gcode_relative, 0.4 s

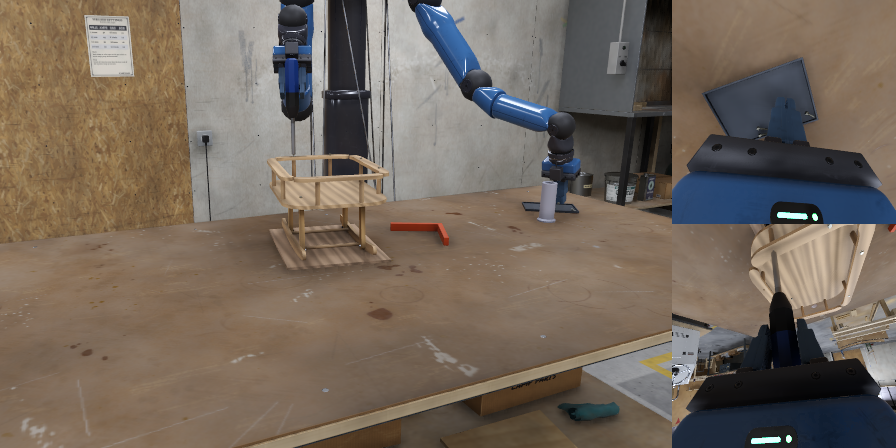R 575 -321 348, 61 -13 -78, 21 98 1, 36. L 544 478 33, -15 21 -97, 81 59 0, 2. Base. Camera 1982 -561 406, -94 23 -26, 24 97 0

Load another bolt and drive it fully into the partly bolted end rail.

T1 G91 G1 X0.0 Y-0.5 Z-3.2 A0.0 B0.0 C0.0 S0.3
T2 G91 G1 X23.7 Y-36.3 Z59.8 A-3.0 B-4.9 C-1.9 S0.0
